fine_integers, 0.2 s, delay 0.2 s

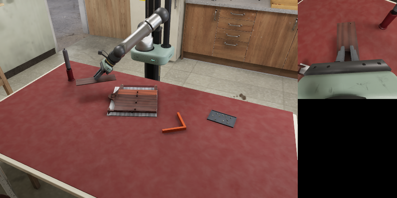R 664 -54 878, 48 -55 -68, -76 -65 -1, 17. Base. Camera 1685 772 1616, -74 -33 -58, -41 91 0
66397,-5364,87786,23801,-10937,10346,1681,0,0,0

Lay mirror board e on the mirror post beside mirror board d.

61532,2401,87947,22894,-12124,9907,0,1,1,0
